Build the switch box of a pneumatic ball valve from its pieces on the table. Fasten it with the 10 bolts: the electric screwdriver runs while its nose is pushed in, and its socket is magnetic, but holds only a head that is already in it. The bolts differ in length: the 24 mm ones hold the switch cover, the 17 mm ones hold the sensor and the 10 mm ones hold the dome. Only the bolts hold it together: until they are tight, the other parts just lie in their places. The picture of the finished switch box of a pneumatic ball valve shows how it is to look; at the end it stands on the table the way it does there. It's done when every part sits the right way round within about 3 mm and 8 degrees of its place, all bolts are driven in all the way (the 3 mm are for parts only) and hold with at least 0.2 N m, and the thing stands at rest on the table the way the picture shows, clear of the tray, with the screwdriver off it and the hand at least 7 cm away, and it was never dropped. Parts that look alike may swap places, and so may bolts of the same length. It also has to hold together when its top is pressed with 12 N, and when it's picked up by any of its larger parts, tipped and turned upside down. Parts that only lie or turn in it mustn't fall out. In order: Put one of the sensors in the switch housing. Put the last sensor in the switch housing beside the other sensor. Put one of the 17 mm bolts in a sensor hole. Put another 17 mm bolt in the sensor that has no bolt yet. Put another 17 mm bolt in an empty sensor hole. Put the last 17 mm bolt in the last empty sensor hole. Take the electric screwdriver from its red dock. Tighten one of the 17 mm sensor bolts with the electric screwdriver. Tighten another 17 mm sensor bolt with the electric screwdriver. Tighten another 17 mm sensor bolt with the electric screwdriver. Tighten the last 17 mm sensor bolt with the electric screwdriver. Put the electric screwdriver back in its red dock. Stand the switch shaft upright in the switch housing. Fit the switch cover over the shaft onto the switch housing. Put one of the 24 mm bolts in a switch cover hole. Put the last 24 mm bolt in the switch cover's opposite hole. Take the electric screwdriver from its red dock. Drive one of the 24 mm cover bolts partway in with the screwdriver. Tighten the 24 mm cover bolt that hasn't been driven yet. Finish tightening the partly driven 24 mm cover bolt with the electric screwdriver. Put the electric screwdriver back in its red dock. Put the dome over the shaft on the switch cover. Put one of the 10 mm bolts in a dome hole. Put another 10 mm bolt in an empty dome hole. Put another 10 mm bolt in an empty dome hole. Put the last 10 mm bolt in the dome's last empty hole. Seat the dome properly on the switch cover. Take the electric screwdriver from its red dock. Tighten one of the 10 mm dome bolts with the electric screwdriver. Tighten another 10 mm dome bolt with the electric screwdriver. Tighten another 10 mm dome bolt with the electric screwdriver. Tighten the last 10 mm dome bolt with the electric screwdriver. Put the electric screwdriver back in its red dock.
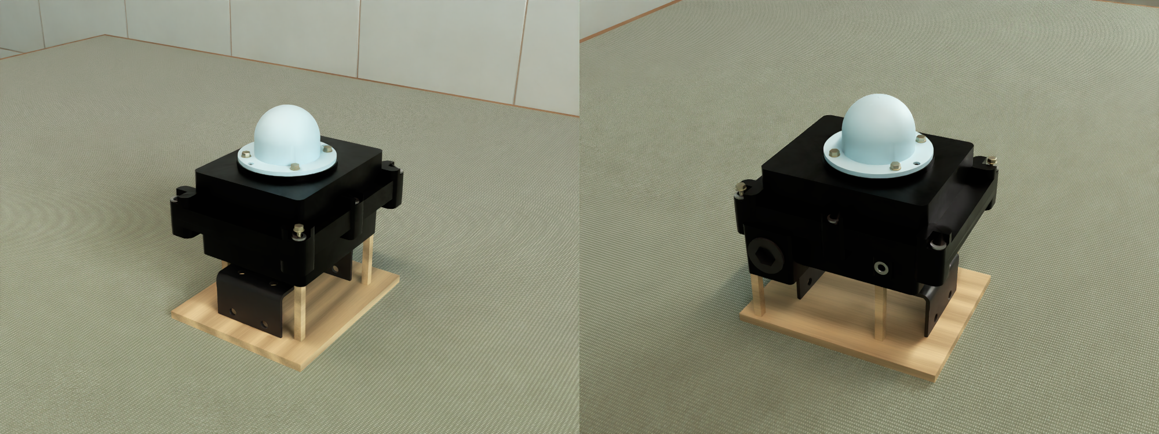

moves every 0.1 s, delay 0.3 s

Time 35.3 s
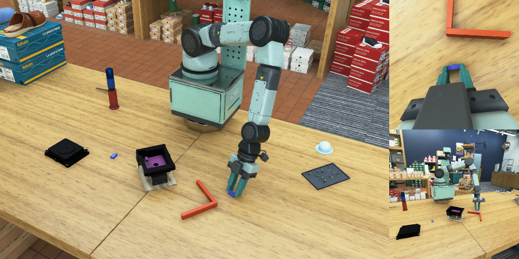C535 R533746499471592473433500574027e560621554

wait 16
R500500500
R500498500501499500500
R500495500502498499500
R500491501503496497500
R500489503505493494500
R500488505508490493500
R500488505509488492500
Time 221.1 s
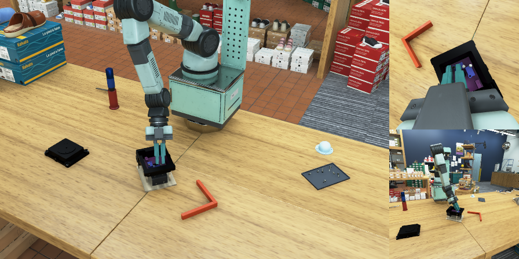C535 R469728519504581441400500493010e451601567

R513484499503500500500
R523487497505499500500
R535493497506499500500
R544497498508500501514
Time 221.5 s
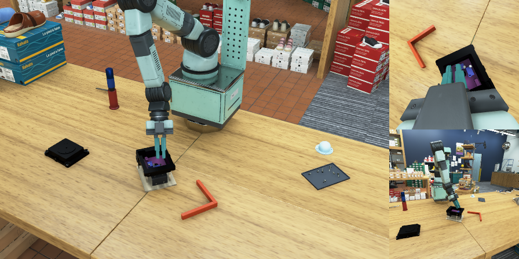C535 R471721519504581442400500493010e457593570

R548500498509500501500
R551500497509499501500
R550500498508500501500
R553500498508500501500
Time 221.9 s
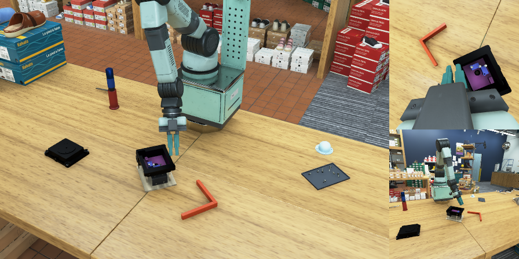C535 R487718518504587450400500492015e476588563

R554501499509499500500
R552501500509499500500
R552500501509500501500
R551500502508500501500
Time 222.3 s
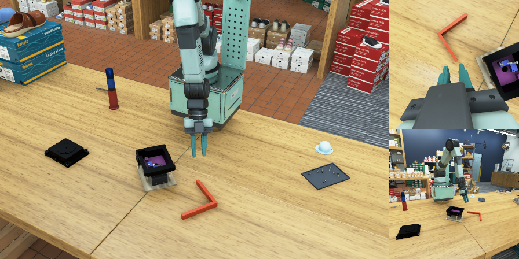C535 R507718517503592460400500492024e494586559

R553500502508499501500
R551501503508499501500
R553501504508499501500
R552501504508499501500
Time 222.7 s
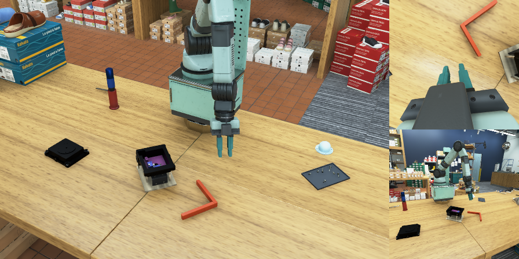C535 R531719518502596474400500491024e528586562

R552501504509499501500
R551501504509500501500
R551501505508500501500
R553500506508499500500
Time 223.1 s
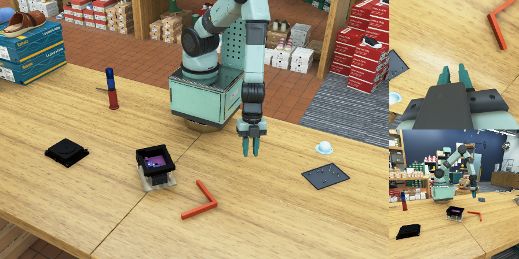C535 R554719519501599486400500490024e552592570

R553500507508499500500
R552500507508500501500
R552501508508500501500e524524505
R553501508508499500500
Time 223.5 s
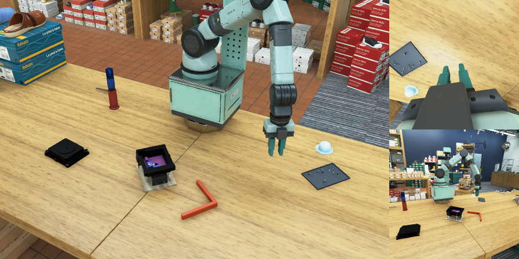C535 R577719521500600499401500490024e565600574

R552501509508499500500
R552502510508500501500
R546508509508500501500
R541517508509500500500
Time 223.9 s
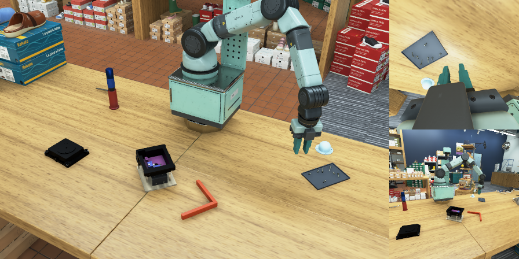C535 R599719525499599511401500489024e574611576

R534527506508500500500
R528534504508499500500
R522536503507499500500
R516533501506500500500
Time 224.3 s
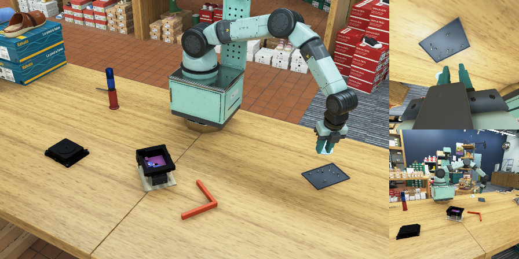C535 R619724529497597523401499489024e579629571

R512524501
R507516500502500499500
R504507500
hold
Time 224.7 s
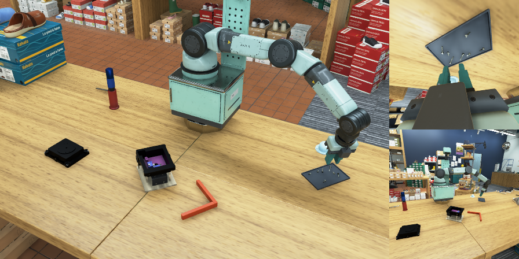C535 R627738530495594533401499488024e579651565

R501500500500500500500
hold
hold
hold
